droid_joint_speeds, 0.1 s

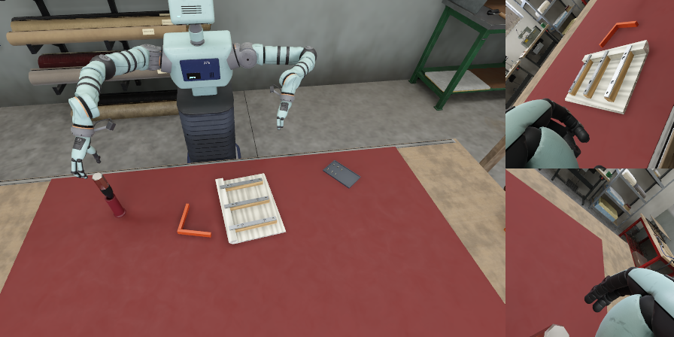R joints 116 55 -106 43 117 -71 59, 738 -372 283, 0 1 -100, 90 -43 0, 58, tips 13 4 105, 18 75 106, 3 75 105. L joints 18 91 -1 122 100 -68 39, 469 342 172, 0 0 -100, -94 35 0, 18, tips 14 -18 90, 14 -61 91, 5 -36 62. Torso joints 178. Base. Camera 1419 78 981, -66 10 -75, 13 99 1

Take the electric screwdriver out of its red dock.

[0.33, -0.03, -0.74, 0.10, 0.43, 0.12, 0.44, 0.27, 0.000, 0.000, 0.000, 0.000, 0.000, 0.000, 0.000, 0.000, 0.000, -0.08, 0.11, 0.19, 0.02, 0.13, 0.01, 0.00, 0.77, 0.000, 0.000, 0.000, 0.000, 0.000, 0.000, 0.000, 0.000, 0.000, -0.032, 0.000, 0.000, 0.00]
